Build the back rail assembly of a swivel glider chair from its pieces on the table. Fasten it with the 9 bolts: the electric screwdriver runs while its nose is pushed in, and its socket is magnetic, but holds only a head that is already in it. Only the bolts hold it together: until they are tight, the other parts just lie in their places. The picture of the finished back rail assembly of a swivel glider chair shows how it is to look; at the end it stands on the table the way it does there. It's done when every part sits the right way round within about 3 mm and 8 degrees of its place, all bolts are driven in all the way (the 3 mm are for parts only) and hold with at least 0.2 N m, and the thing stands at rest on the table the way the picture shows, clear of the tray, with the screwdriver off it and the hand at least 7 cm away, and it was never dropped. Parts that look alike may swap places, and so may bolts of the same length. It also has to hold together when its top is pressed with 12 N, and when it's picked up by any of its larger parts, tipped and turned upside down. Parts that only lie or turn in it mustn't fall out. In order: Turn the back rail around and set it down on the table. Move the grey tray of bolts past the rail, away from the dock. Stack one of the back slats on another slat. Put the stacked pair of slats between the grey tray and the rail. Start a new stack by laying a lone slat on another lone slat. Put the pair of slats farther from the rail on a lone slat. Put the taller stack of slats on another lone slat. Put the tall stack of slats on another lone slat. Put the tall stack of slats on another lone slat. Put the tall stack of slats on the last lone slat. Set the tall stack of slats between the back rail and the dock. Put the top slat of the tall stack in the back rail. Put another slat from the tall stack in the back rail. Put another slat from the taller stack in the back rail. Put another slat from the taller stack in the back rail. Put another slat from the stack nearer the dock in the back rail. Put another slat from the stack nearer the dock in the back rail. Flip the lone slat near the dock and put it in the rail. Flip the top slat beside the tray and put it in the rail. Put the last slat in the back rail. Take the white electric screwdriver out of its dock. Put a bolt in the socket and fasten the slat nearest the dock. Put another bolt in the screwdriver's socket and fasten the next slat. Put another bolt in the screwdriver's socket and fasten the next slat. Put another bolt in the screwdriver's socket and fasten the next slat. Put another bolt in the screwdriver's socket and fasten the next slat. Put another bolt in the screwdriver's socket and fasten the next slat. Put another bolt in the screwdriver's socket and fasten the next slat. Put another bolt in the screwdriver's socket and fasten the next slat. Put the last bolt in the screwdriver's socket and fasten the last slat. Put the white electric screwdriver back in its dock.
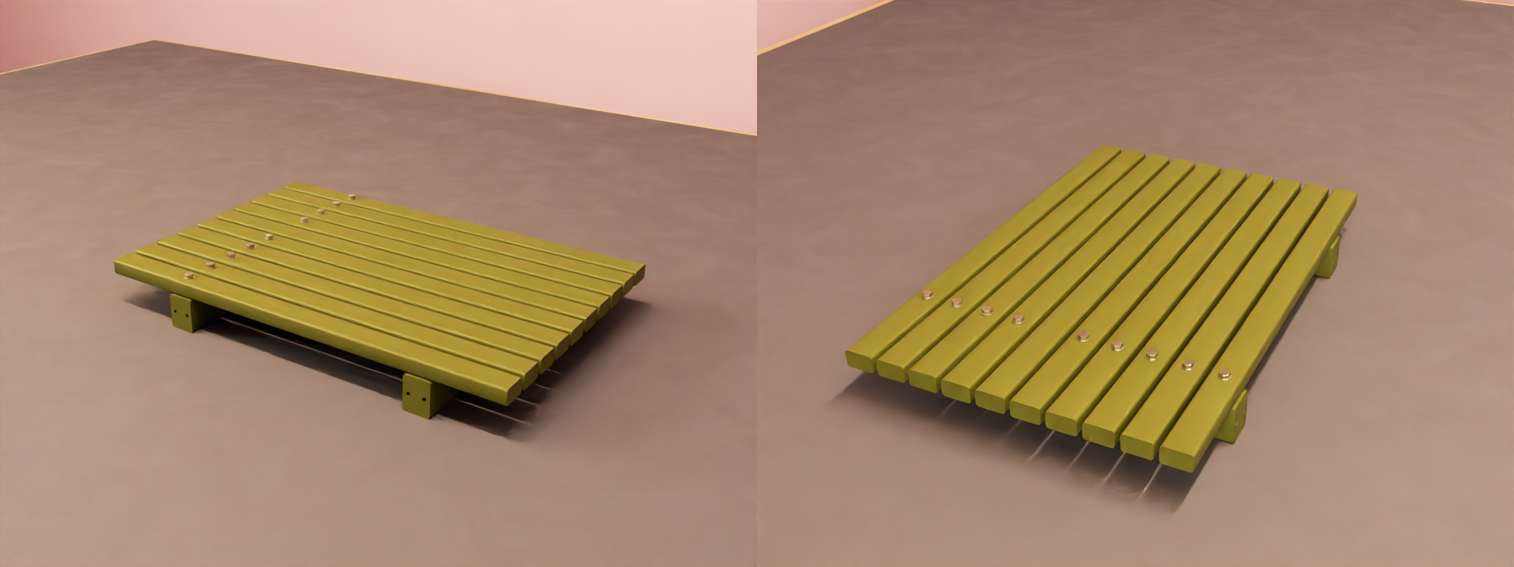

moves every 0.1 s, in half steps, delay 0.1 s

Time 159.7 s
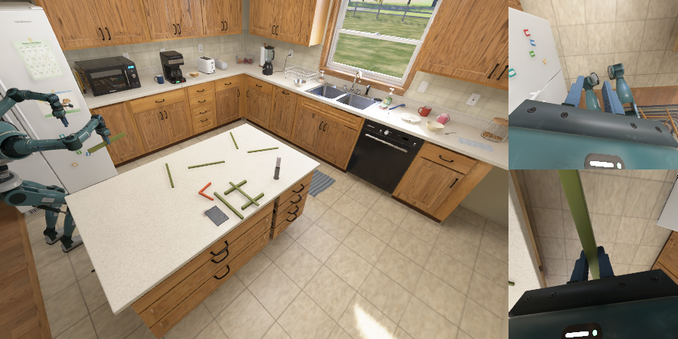C539 R219762635502600500413502550017e216714560 L142733651499600501543501410034e069679665

B523498446
B521499452
B518500458
B516500465
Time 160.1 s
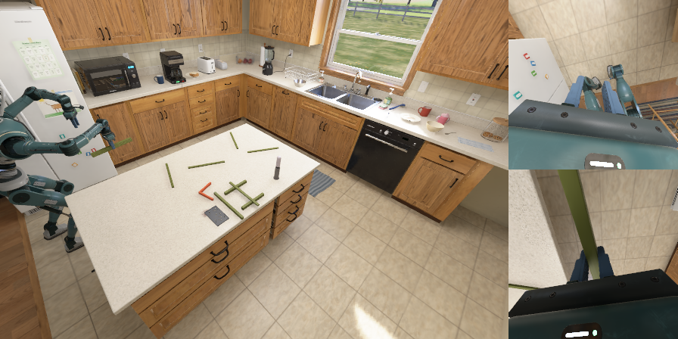C539 R234763621502600500422502562017e220714546 L160733649499600501528501404034e093679675

B513500470
B510500477
B507500484
B504500490
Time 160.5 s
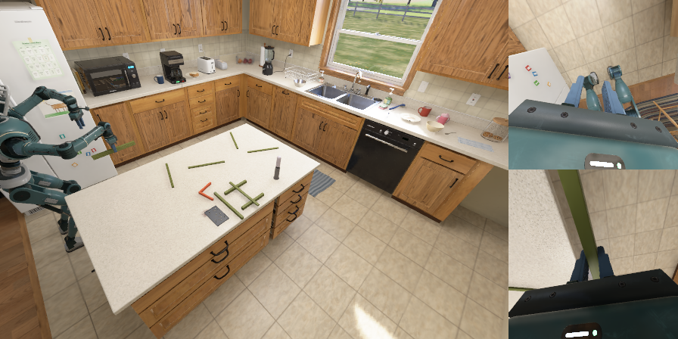C539 R243763610502600500429502571017e221714538 L173733646500600501518501402034e106679679

B502500496
B504500500
B509500501
R501500502 B515500500
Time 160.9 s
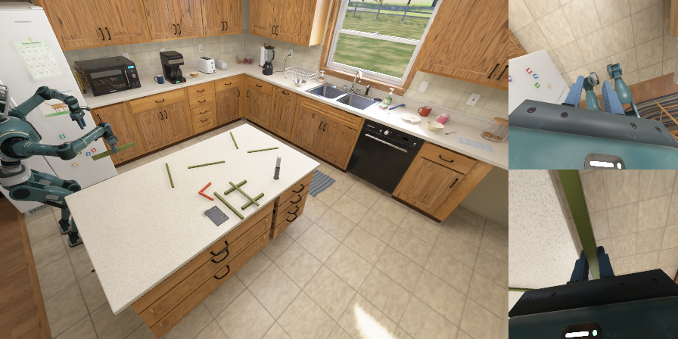C539 R245762609502600500430502572017e221714537 L175733646500600502516502401034e109679680

B521500500
B527500500
B532500500
B536500500
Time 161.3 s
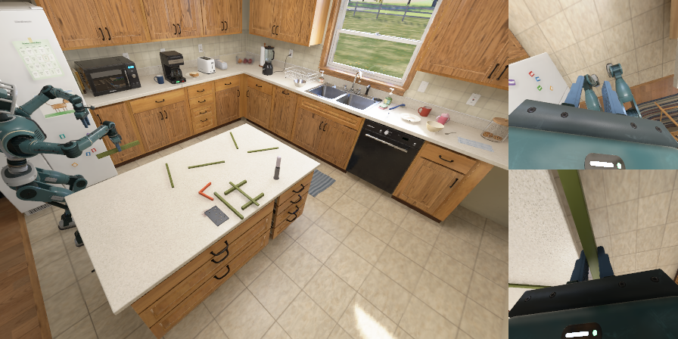C539 R251762615502600500430502572017e228714544 L181733652500600502516501401034e115679686

B541500500
B546500499
B551500499
B554500500
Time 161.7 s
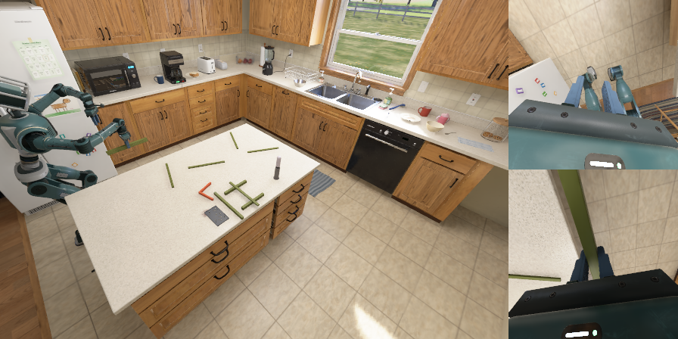C539 R264762628502600500430502572017e240714556 L194733664500600501516501401034e128679698

B558500500
B560500500
B563500500
B566500500
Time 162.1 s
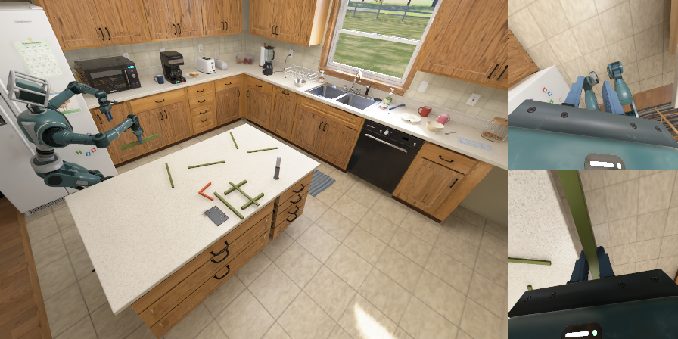C539 R282763645502600500430502572017e259714574 L213733682500600501516501401034e147679716

B569500500
B570500500
B572500500
B573500500
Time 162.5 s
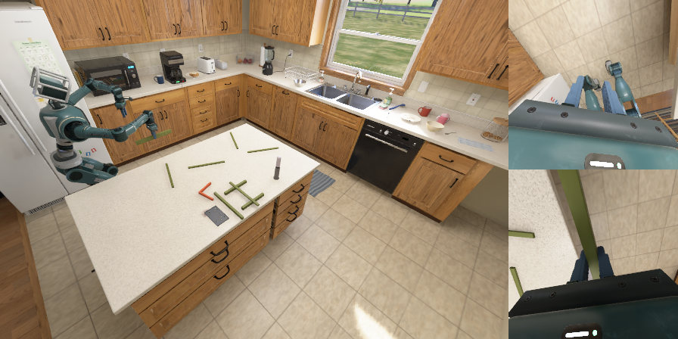C539 R304762667502600500430502572017e280714595 L234733704500600501516501401034e168679737

B572500500
B573500500
B572500500
B570500500
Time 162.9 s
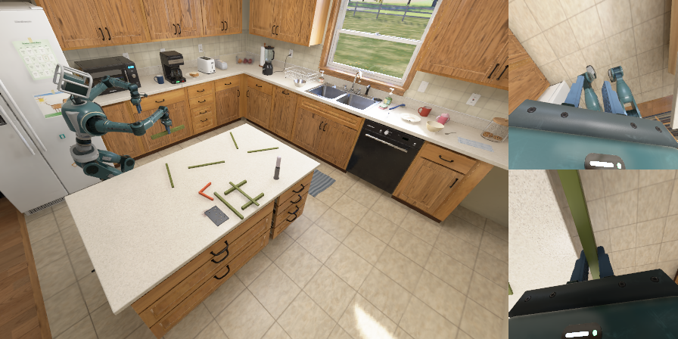C539 R327762689502600500430502572017e303714618 L257733726500600501516501401034e191679760

B569500500
B567500499
B565500499
B562500500
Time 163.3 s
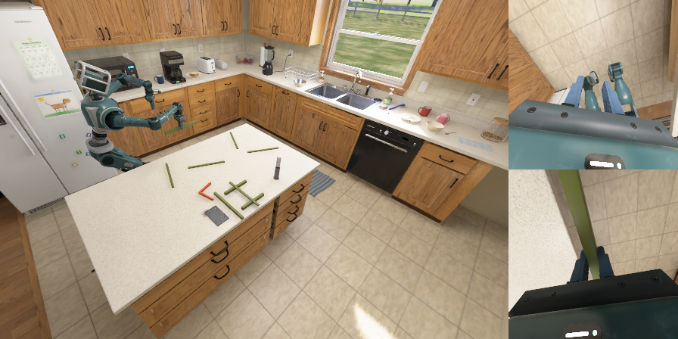C539 R349762711502600500431502572017e325714640 L280733748500600501516501401034e213679782

B558500500
B555500500
B551500500
B547500500
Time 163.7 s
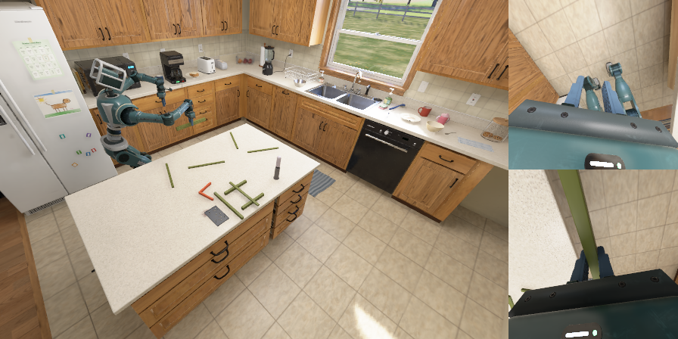C539 R368763729502600499431502572017e344714658 L299733767500600501516501401034e232679800

B543500500
B538500500
B532500500
B527500500
